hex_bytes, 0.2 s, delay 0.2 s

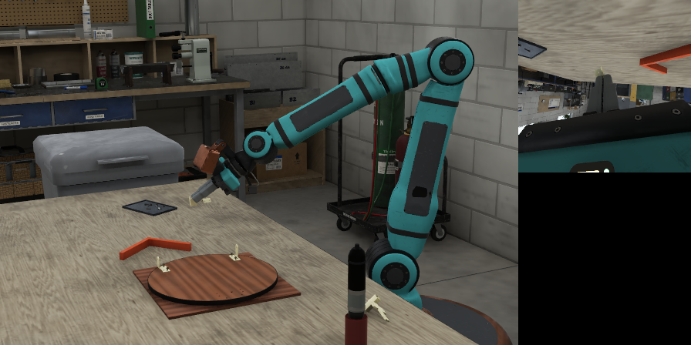R -182 546 2041, -80 60 -6, 27 27 -92, 0. Camera 644, 0 23 97, 100 2 0

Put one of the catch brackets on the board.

79A9177DF80786C70DFF3
